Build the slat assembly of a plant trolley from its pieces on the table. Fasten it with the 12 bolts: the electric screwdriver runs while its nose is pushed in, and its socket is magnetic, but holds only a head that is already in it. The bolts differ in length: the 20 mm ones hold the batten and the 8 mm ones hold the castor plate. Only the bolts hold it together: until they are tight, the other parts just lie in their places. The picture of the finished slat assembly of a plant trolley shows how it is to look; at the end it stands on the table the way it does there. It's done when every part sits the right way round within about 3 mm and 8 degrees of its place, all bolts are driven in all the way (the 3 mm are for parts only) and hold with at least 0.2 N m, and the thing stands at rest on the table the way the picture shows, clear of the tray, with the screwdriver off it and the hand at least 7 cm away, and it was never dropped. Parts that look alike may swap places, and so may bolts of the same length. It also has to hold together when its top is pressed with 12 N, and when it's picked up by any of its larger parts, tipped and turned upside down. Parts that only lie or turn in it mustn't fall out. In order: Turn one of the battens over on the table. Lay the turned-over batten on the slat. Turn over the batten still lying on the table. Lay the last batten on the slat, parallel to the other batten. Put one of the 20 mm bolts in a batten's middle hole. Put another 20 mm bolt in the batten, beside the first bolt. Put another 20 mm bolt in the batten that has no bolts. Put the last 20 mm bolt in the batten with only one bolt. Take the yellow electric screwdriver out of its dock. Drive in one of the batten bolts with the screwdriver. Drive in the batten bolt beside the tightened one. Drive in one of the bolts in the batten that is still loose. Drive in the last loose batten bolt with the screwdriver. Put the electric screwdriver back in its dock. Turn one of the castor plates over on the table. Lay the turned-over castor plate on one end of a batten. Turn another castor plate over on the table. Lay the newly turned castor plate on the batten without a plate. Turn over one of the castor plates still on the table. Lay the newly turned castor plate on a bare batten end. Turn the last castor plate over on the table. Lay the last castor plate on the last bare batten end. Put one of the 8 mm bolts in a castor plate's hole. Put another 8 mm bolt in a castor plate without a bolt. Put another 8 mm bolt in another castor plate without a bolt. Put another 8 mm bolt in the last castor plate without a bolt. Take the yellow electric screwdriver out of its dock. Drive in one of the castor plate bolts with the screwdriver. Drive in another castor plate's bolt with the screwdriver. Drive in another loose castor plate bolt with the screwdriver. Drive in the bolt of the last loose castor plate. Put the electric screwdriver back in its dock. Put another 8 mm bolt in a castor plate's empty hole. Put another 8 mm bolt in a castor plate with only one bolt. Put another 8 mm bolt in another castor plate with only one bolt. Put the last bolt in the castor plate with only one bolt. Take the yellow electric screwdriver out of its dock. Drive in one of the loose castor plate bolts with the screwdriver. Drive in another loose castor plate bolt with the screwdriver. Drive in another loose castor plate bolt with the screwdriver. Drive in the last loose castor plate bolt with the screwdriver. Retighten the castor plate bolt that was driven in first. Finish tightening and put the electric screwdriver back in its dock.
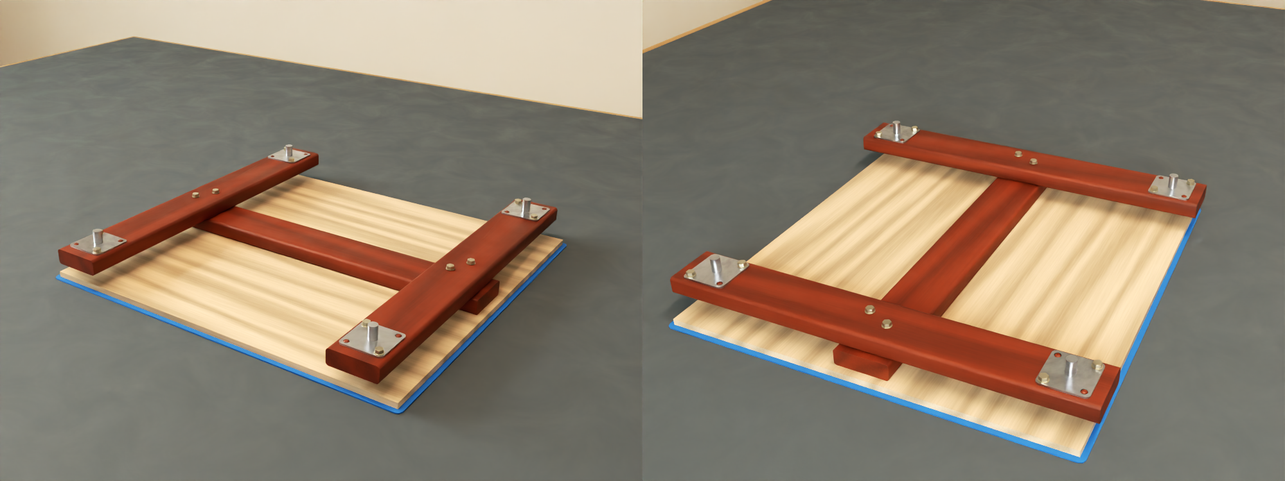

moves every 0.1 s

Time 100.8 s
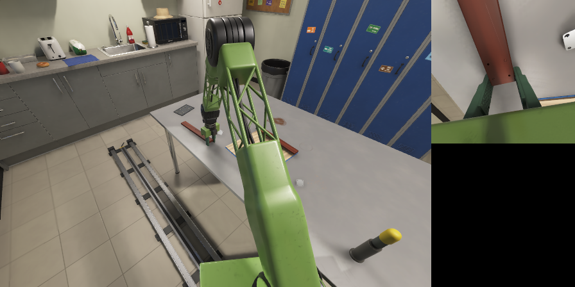C543 R493690455501600500574499567040e511532393 E495542

hold
hold
hold
hold
R499500500500500500507
hold
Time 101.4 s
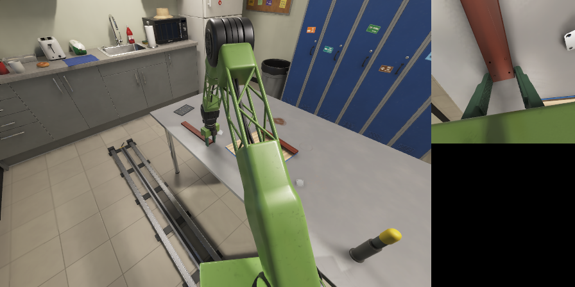C543 R493690455501600500574499567047e511532393 E495542

R500500500500500500509
R501495500
R500488501500500500504
R494483507
R485482516
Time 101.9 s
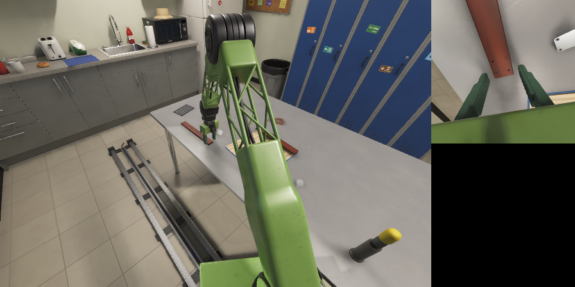C543 R491684457502600501574498567059e511530391 E495542

R479486524
R475489528500500500503
R472494531
R471497532
R472500530
